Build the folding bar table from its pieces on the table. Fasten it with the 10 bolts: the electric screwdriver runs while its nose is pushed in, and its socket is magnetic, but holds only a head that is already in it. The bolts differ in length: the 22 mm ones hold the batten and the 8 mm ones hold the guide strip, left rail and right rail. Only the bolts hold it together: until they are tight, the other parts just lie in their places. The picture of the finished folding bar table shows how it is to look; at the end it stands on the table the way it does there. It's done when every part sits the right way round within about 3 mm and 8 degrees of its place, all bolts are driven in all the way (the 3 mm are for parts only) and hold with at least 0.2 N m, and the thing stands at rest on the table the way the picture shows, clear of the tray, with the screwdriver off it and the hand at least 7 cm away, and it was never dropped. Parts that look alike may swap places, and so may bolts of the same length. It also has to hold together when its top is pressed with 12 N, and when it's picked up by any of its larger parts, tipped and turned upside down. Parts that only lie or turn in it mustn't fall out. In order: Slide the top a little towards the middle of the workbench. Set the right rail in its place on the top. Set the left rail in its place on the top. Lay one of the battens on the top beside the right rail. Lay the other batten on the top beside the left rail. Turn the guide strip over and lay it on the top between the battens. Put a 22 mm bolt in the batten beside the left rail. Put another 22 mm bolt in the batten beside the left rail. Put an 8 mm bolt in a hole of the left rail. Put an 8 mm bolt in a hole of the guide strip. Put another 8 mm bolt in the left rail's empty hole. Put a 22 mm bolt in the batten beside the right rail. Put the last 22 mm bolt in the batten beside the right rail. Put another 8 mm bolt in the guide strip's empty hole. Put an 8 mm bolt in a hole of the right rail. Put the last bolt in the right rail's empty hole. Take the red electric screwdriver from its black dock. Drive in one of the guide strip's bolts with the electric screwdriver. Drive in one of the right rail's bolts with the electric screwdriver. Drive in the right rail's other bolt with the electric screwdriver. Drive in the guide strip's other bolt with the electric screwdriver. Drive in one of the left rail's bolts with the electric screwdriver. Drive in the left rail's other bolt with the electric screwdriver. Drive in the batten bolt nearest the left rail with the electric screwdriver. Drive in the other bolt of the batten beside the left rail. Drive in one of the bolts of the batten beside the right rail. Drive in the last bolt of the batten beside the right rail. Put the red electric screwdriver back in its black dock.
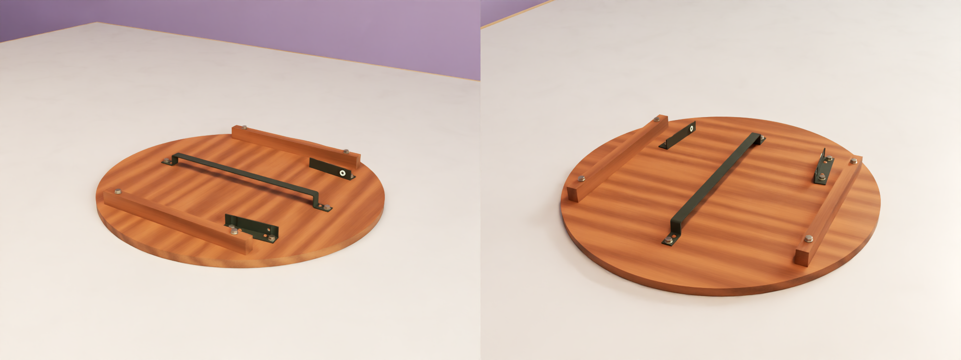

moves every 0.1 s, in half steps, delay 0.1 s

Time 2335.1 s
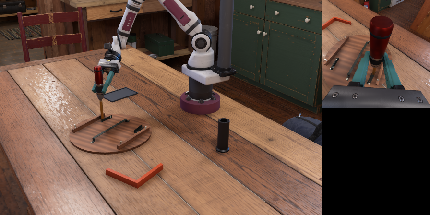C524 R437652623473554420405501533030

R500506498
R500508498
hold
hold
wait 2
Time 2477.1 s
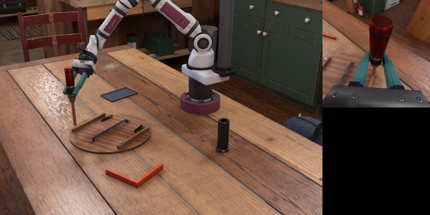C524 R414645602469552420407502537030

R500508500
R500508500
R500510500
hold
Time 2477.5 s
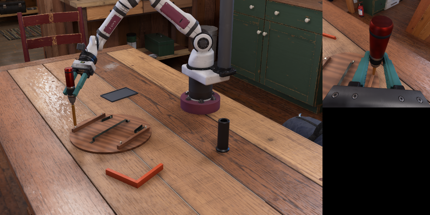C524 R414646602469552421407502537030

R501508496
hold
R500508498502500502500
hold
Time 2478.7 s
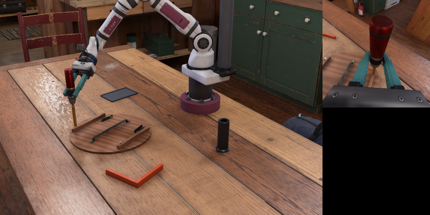C524 R414647602469552421407502537030

hold
R498506500
hold
hold
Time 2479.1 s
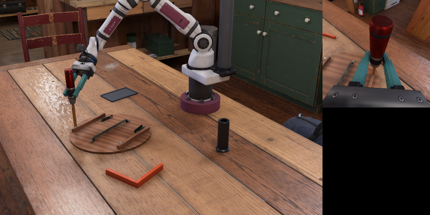C524 R414647602470552421407502537030

hold
hold
hold
hold
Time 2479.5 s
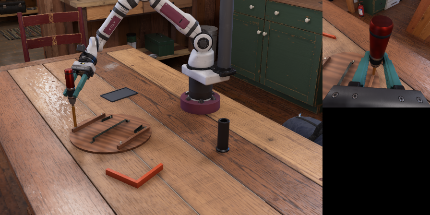C524 R414647602469553421407502537030

hold
hold
hold
hold
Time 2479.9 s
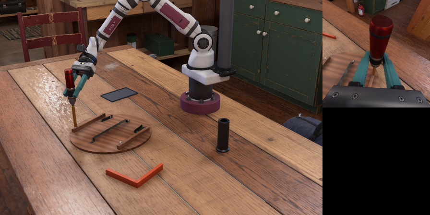C524 R414647602469552421407502537030

hold
hold
hold
hold
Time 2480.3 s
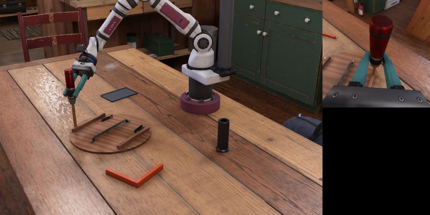C524 R414647602469553421407502537030

hold
hold
hold
hold
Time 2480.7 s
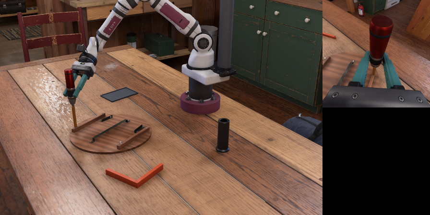C524 R414647602469553421407502537030

hold
hold
hold
hold
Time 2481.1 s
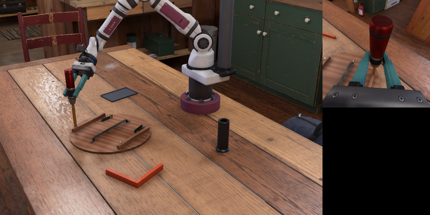C524 R414647602469553421407502537030

hold
hold
hold
hold
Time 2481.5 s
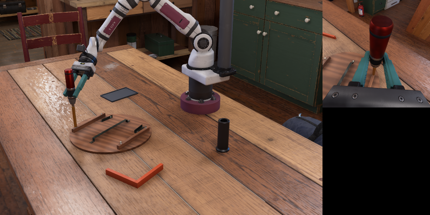C524 R414647602469553421407502537030

hold
hold
hold
hold
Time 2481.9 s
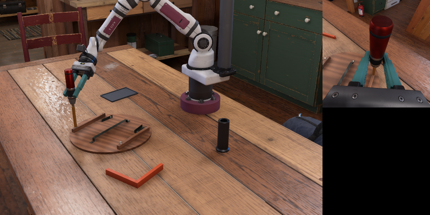C524 R414647602469553421407502537030

hold
hold
hold
hold
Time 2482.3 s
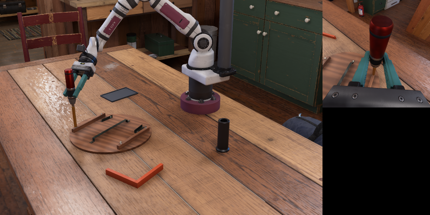C524 R414647602469553421407502537030

hold
hold
hold
hold
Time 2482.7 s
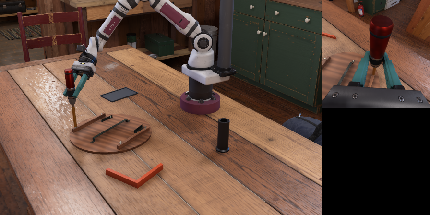C524 R414647602469553421407502537030

hold
hold
hold
R498506500
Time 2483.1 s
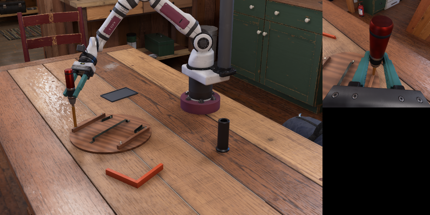C524 R414647602469553421407502537030

hold
hold
hold
hold
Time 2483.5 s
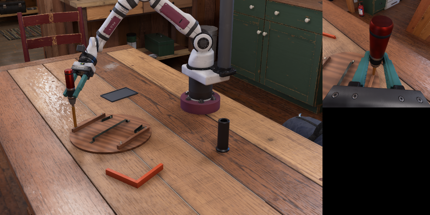C524 R414647602470553421407502537030

R500506500
hold
hold
hold
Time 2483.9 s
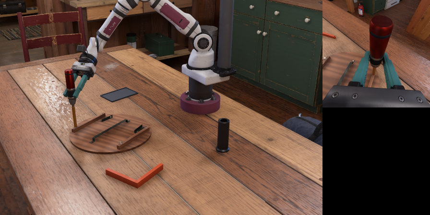C524 R414648602469552421407502537030

hold
hold
hold
R498506500
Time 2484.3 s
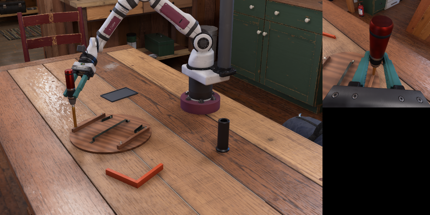C524 R414648602469552421407502537030

hold
hold
hold
R498506502
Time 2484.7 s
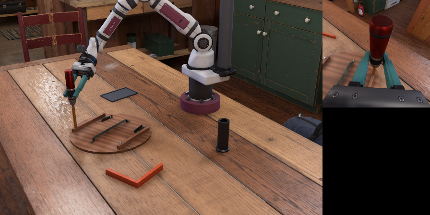C524 R414648602470553421407502537030

hold
hold
hold
R498506500
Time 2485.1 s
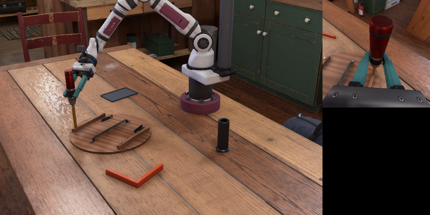C524 R414648602470552420407502537030

hold
hold
hold
hold
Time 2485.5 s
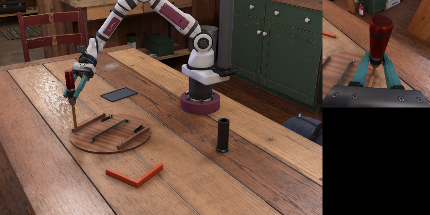C524 R414648602470552420407502536030

hold
hold
hold
hold
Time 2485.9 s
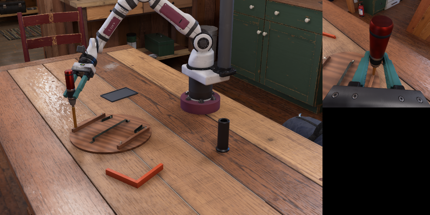C524 R414648602470552420407502537030

hold
hold
hold
hold
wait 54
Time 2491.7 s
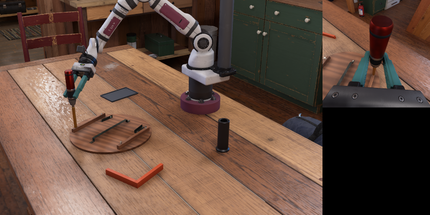C524 R414648602470552420407502537030

hold
hold
hold
hold
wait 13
